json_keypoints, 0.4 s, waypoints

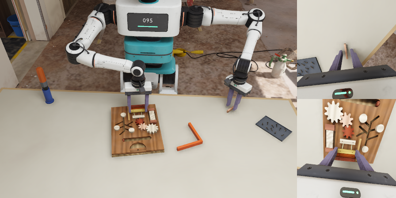R 389 -36 47, 0 -3 -100, 16 -99 3, 73. L 313 467 32, 0 0 -100, -75 -67 0, 32. Base. Camera 1364 76 975, -75 -4 -66, -6 100 0
{"right": {"points": [388.9, -32.4, 166.7, 381.6, 10.0, 45.3, 396.6, -82.0, 48.1]}, "left": {"points": [312.9, 467.3, 151.6, 293.7, 450.0, 31.5, 332.6, 484.9, 31.7]}, "base": [0.0, 0.0, 0.000]}

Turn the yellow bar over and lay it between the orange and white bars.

{"right": {"points": [388.9, -32.5, 163.2, 380.4, 17.4, 41.7, 397.8, -89.4, 44.8]}, "left": {"points": [312.6, 468.8, 139.0, 299.2, 456.6, 18.9, 327.0, 481.5, 19.1]}}
